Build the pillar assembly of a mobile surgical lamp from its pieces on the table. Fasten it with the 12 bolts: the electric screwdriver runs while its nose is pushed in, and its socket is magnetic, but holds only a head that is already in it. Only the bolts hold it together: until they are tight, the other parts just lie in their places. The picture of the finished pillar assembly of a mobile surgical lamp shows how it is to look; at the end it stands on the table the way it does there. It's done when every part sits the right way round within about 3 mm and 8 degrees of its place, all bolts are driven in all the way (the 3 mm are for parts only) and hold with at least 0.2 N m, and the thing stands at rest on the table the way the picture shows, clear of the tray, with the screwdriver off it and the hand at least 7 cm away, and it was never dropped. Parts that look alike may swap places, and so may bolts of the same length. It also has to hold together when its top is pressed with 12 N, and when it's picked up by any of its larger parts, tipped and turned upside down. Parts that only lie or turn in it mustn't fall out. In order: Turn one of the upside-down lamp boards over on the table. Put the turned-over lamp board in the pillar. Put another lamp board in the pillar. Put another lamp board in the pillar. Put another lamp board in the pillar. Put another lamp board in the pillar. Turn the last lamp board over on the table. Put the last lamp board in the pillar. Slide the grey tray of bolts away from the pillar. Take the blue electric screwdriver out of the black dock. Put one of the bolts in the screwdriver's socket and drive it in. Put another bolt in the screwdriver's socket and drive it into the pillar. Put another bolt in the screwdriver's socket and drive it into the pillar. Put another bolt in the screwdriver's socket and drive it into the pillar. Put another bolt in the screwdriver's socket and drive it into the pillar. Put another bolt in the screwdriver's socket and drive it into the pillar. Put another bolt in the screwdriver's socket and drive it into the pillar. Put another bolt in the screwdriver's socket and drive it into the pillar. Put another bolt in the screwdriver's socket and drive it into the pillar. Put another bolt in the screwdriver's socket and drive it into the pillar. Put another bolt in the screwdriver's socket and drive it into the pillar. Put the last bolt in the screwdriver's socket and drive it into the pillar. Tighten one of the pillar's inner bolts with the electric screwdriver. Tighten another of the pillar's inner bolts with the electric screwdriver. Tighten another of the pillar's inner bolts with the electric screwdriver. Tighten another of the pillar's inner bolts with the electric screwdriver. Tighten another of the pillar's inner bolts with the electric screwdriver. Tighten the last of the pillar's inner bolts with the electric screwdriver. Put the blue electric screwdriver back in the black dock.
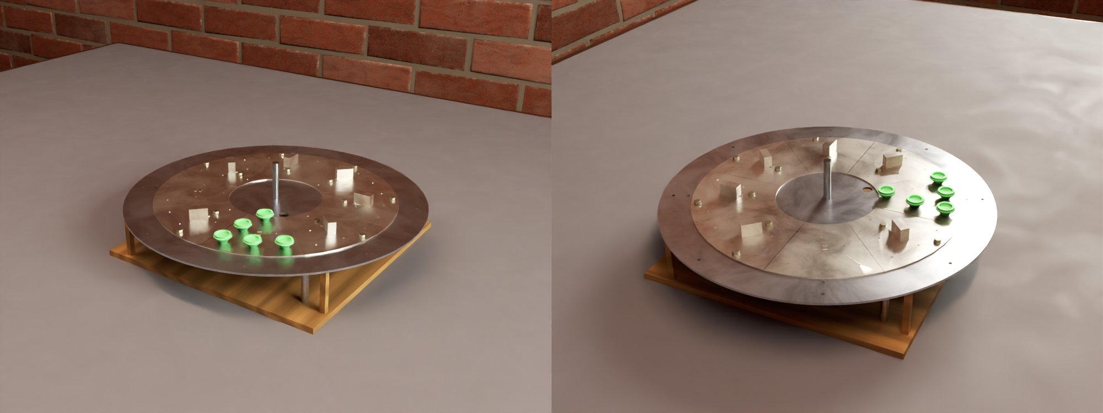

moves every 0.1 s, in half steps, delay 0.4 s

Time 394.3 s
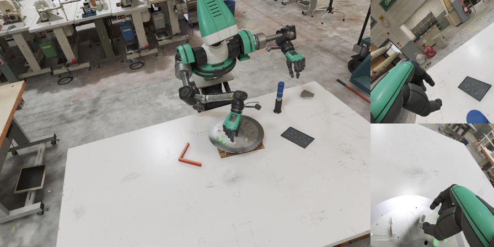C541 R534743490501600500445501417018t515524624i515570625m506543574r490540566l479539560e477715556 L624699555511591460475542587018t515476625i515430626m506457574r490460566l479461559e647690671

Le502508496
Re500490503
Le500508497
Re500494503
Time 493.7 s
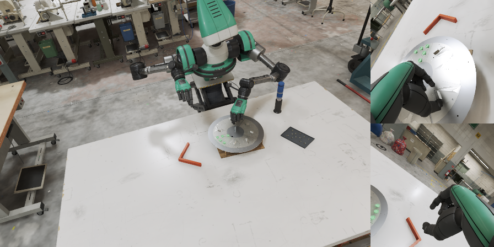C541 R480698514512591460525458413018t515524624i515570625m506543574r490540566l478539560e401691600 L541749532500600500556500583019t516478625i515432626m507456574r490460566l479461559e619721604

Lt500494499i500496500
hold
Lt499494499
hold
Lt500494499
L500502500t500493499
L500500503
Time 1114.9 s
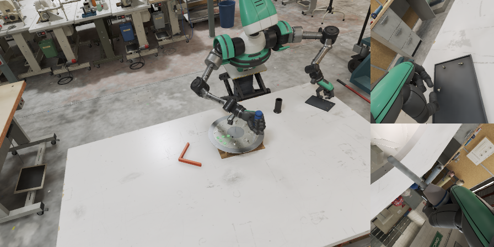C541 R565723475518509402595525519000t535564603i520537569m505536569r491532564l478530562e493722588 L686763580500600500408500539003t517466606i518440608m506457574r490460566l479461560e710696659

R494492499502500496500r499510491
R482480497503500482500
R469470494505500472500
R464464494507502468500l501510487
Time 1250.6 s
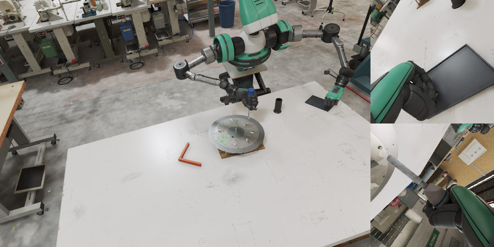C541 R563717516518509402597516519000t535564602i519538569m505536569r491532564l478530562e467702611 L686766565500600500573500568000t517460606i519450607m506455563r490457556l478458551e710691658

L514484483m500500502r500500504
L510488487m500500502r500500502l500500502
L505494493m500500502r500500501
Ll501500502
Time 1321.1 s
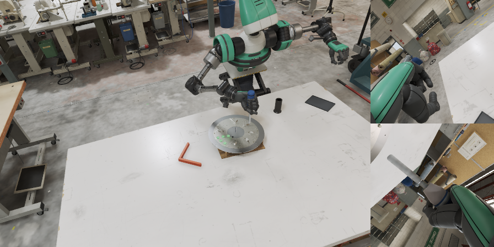C541 R559706493518508402597513519000t535564602i520538569m505536568r491532564l478530562e484726600 L687698571511591459476542587002t517466606i518440608m507457574r490460566l479461559e710689687

R501514502
hold
R498498501r499510491
hold
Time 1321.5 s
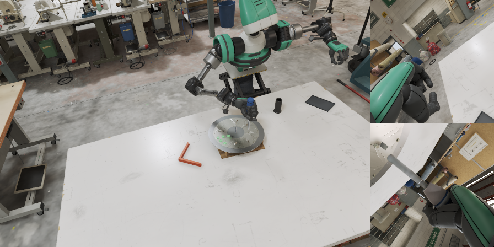C541 R559717493518508402597513519000t535564602i520538569m505536568r491532564l478530562e484731603 L687698571511591459476542587002t517466606i518440608m507457574r490460566l479461559e710689687

R500498500
Ri501506487
hold
hold
Rm501507489
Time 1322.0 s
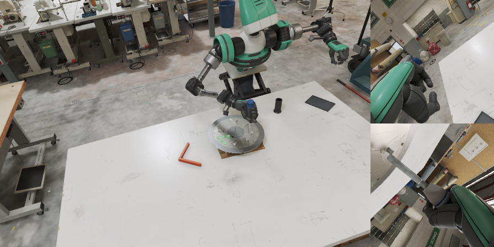C541 R559718493518508402597513519000t535564602i520538569m505536569r491532564l478530562e484731603 L687698571511591459476542587002t517466606i518440608m507457574r490460566l479461559e710689687

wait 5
Rm500507488
hold
hold
hold
R498502501m499507489
R497506503
R498508504r499510492
R500506503
R501506502
R501504502
R500504500
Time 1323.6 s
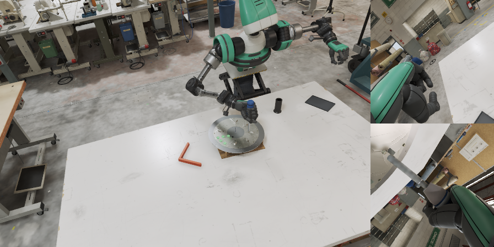C541 R559719493518508402597513519000t535564602i520537569m505536569r491532564l478530562e484731603 L687698571511591459476542587002t517466606i518440608m507457574r490460566l479461559e710689687

R500504500
R500506500
R502510499m500507488
R502510499
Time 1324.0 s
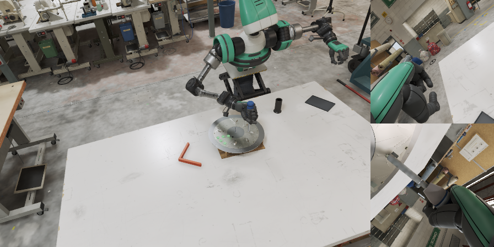C541 R559721493518508402597513519000t535564602i520537569m505536569r491532564l478530562e484732604 L687698571511591459476542587002t517466606i518440608m507457574r490460566l479461559e710689687

R502508499
hold
R500506503500500500500m501507489l501510488
R498506504
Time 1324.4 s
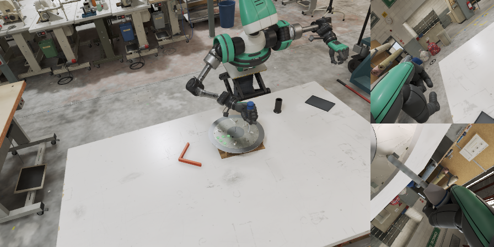C541 R559722493518509402597513519000t535564602i520537569m505536568r491532564l478530562e485732604 L687698571511591459476542587002t517466606i518440608m507457574r490460566l479461559e710689687

R497506503r499510491
hold
R499508498l500509487
R500506500
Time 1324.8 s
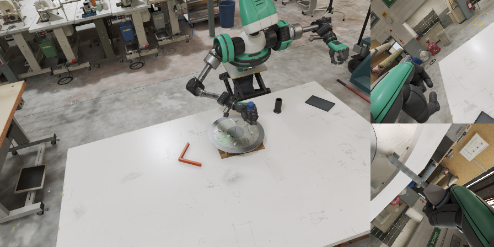C541 R559722493518509402597513519000t535564602i520537569m506536569r491532564l479530562e485732604 L687698571511591459476542587002t517466606i518440608m507457574r490460566l479461559e710689687

R500502503m500507488
R499500506
hold
hold
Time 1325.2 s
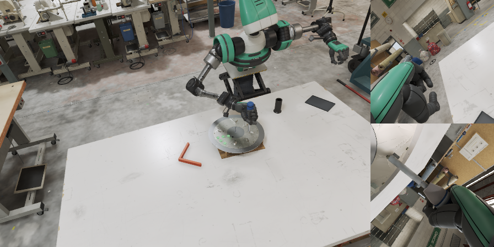C541 R559722493518509402597512519000t535564602i520537569m506536569r491532564l479530562e485732604 L687698571511591459476542587002t517466606i518440608m507457574r490460566l479461559e710689687

hold
Rl500509487
hold
hold
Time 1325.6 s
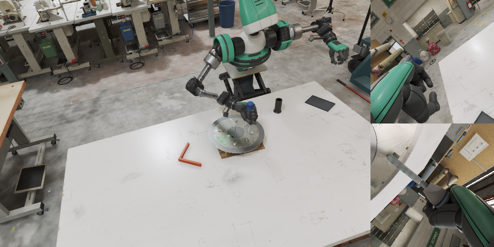C541 R558722493518509402597513519000t535564602i520537569m506536569r491532564l479530562e485732604 L687698571511591459476542587002t517466606i518440608m507457574r490460566l479461559e710689687

R501502502r498510491
R500504500m499507488
R500508500
R502512499l500509487
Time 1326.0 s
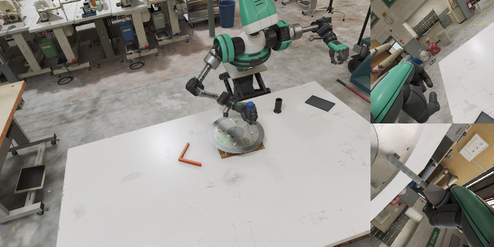C541 R559722493518508402597513519000t535564602i520537569m506536569r491532564l478530562e485732604 L687698571511591459476542587002t517466606i518440608m507457574r490460566l479461559e710689687

R502514499
Rr499510491
R502510499m500507488
hold
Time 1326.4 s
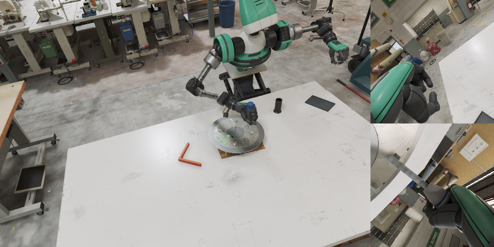C541 R559722493518508402597513519000t535564602i520537569m505536569r490532564l478530562e485732604 L687698571511591459476542587002t517466606i518440608m507457574r490460566l479461559e710689687

hold
Ri501507488
Rm501507488
R500510500
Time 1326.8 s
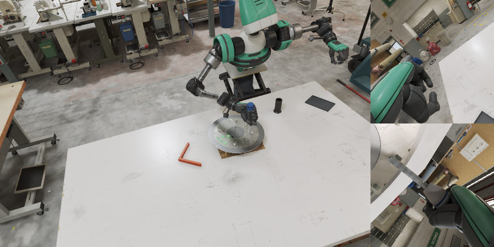C541 R559723493518509402597513519000t535564602i520537569m505536569r491532564l478530562e485732604 L687698571511591459476542587002t517466606i518440608m507457574r490460566l479461559e710689687

hold
hold
Rr499510491
R501510502
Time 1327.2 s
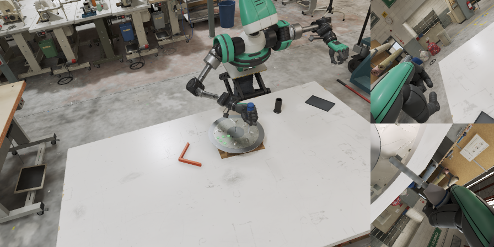C541 R559723493518509402597513520000t535564602i520537569m505536569r491532564l478530562e485732604 L687698571511591459476542587002t517466606i518440608m507457574r490460566l479461559e710689687

hold
hold
Rm500507488
hold
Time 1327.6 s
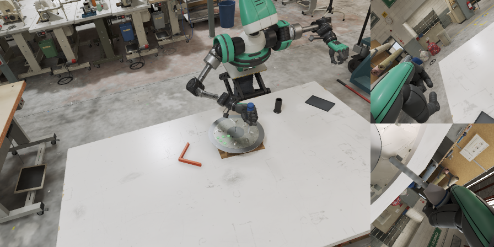C541 R559723492518509402597513520000t535564602i520538569m506536569r491532564l478530562e485732604 L687698571511591459476542587002t517466606i518440608m507457574r490460566l479461559e710689687

Rl500509486
Ri501506487
hold
hold
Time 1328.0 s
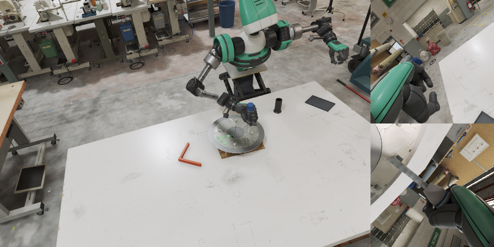C541 R559723493518509402597513520000t535564602i520538569m506536569r491532564l478530562e485732604 L687698571511591459476542587002t517466606i518440608m507457574r490460566l479461559e710689687

hold
hold
hold
R504506502498500504500
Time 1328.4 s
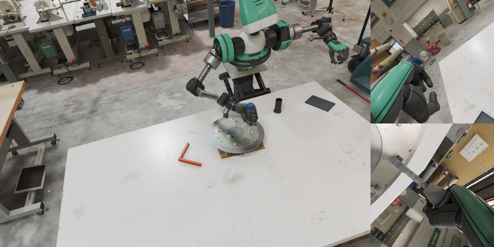C541 R559723493519509402597513520000t535564602i520537569m506536569r491532564l478530562e485732604 L687698571511591459476542587002t517466606i518440608m507457574r490460566l479461559e710689687

R517500504496500517500
R529498507495500528500
R535500508493500532500
R531504506493500529500
R519502505495500519500
R508500501498502510500
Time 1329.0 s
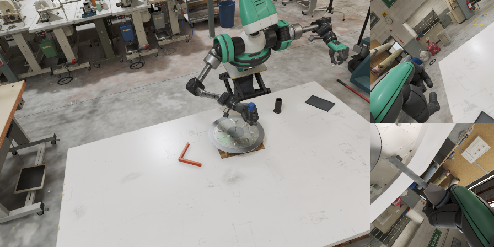C541 R560723493518509402596519520000t535564602i520537569m506536569r491532564l478530562e485731603 L687698571511591459476542587002t517466606i518440608m507457574r490460566l479461559e710689687

R503496500
R496490498500500497500
R482480497502500483500
R471468496505500472500
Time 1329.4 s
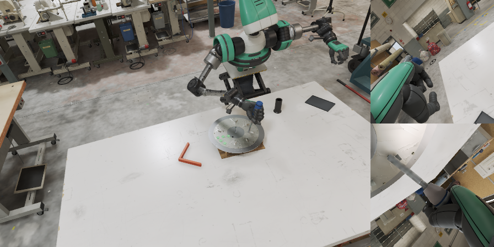C541 R566723494516509402590539518000t535564602i520537569m506536568r491532564l478530562e488730599 L687698571511591459476542587002t517466606i518440608m507457574r490460566l479461559e710689687

R465466495507500468500m499507488
R469474494505500472500
R482486497503500485500
hold
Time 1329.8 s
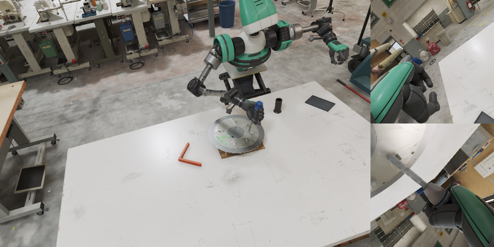C541 R565722494516508402592534518000t535564602i520538569m506536568r491532564l478530562e487730599 L687698571511591459476542587002t517466606i518440608m507457574r490460566l479461559e710689687

R500498500
Rr499510492
hold
R499498498
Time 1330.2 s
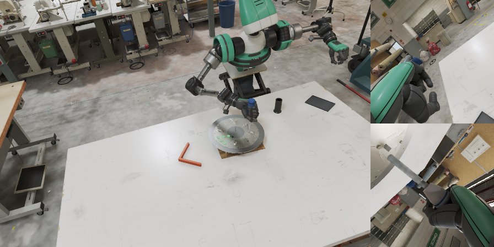C541 R559717493518509402597515519000t535564602i520537569m505536568r491532564l478530562e484729602 L687698571511591459476542587002t517466606i518440608m507457574r490460566l479461559e710689687

R491498489502500499500m500507489
R482498476502500496500
R475498466
R474500462
R476504468
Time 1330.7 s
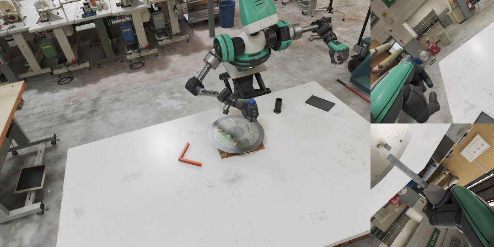C541 R559717492518508402597515519000t535564602i520538569m505536568r491532564l478530562e484729602 L687698571511591459476542587002t517466606i518440608m507457574r490460566l479461559e710689687

R484510477
R491506489r499510491
hold
hold
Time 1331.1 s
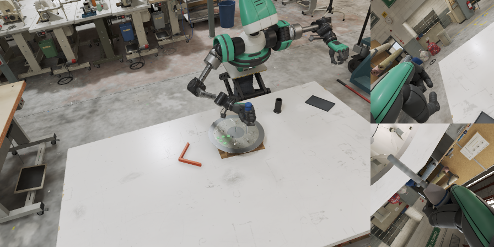C541 R554717485518508402597514519000t535564602i520538569m505536568r491532564l478530562e487730599 L687698571511591459476542587002t517466606i518440608m507457574r490460566l479461559e710689687

R500498503502500499500
Rm501507489
R500498500
R500498500
Rl501509486
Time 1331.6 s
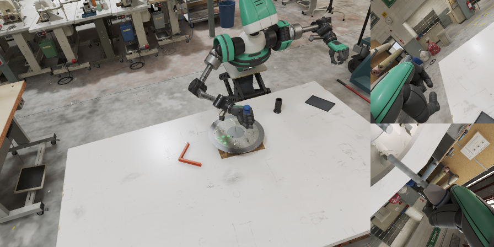C541 R552718482518508402597514519000t535564602i520537569m505536568r491532564l478530562e489731598 L687698571511591459476542587002t517466606i518440608m507457574r490460566l479461559e710689687

Rl500509486
Rm500507489
hold
hold
Rm499507489
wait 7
Ri500506487l501509486
R499504498
R495510497m500507489r498510492
R495510497
R496506498
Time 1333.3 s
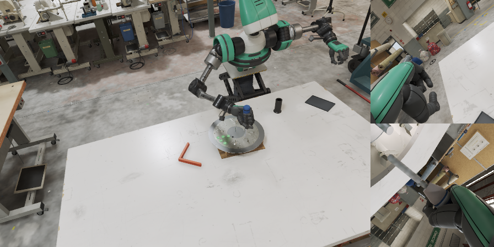C541 R552718482518508402597513519000t535564602i520537569m505536568r491532564l478530562e489731598 L687698571511591459476542587002t517466606i518440608m507457574r490460566l479461559e710689687

R497502500
R498502501i501506487r499510491
R500502500
R502504499l500509487
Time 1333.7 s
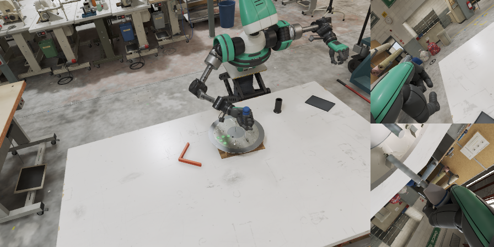C541 R551720482518508402597513519000t535564602i520538569m505536568r491532564l479530562e490732598 L687698571511591459476542587002t517466606i518440608m507457574r490460566l479461559e710689687

R502506499
R502508499
hold
R502506499m501507489
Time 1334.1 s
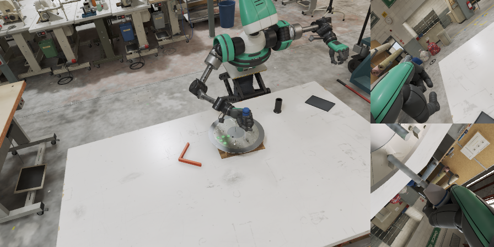C541 R551722481518508402597513519000t535564602i520537569m505536568r491532564l479530562e490732598 L687698571511591459476542587002t517466606i518440608m507457574r490460566l479461559e710689687

hold
R498504501
hold
R497506500
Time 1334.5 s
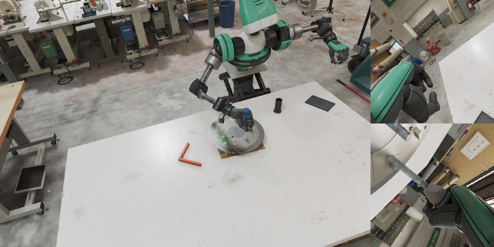C541 R551722481518509402597513519000t535564602i520537569m505536568r491532564l478530562e490732598 L687698571511591459476542587002t517466606i518440608m507457574r490460566l479461559e710689687

R499506498m500507489
hold
R500502500
R500498503
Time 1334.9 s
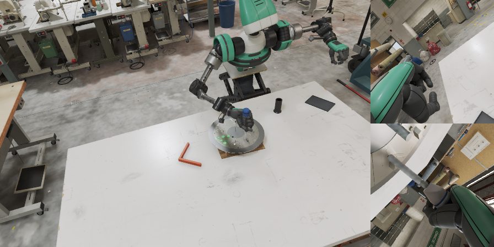C541 R551722481518509402597513519000t535564602i520537569m506536568r491532564l478530562e490732598 L687698571511591459476542587002t517466606i518440608m507457574r490460566l479461559e710689687

hold
hold
hold
Rm499507489
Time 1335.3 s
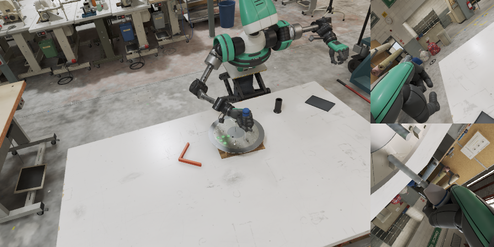C541 R551722481518509402597513519000t535564602i520537569m506536568r491532564l478530562e490732598 L687698571511591459476542587002t517466606i518440608m507457574r490460566l479461559e710689687

hold
hold
hold
R500502500
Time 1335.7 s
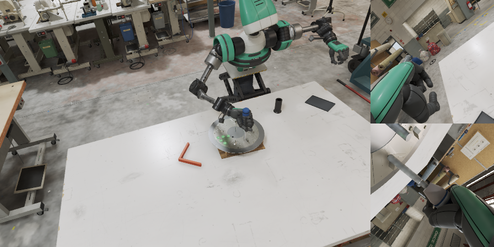C541 R551722481518508402597513519000t535564602i520537569m506536568r491532564l478530562e490732598 L687698571511591459476542587002t517466606i518440608m507457574r490460566l479461559e710689687

R500504500
R502508499
R502512499i501506487m500507489
R502512499
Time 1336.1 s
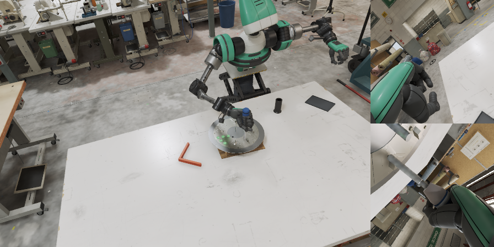C541 R551722481518508402597513519000t535564602i520537569m505536568r491532564l478530562e490732598 L687698571511591459476542587002t517466606i518440608m507457574r490460566l479461559e710689687

R502512499
hold
R500510500
Rm501507489
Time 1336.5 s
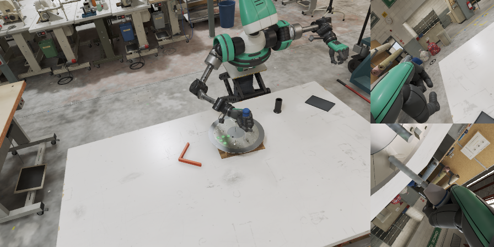C541 R551722481518509402597513519000t535564602i520537569m505536568r491532564l478530562e490732598 L687698571511591459476542587002t517466606i518440608m507457574r490460566l479461559e710689687

R500510500
hold
R500510500
hold
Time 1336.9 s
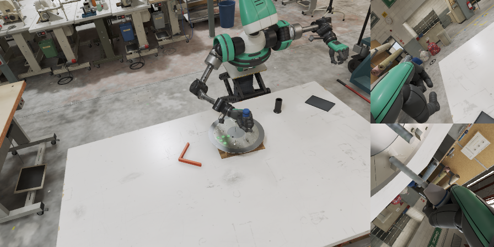C541 R551723481518509402597513519000t535564602i520537569m505536568r491532564l478530562e491732598 L687698571511591459476542587002t517466606i518440608m507457574r490460566l479461559e710689687

hold
hold
Rm500507489
hold
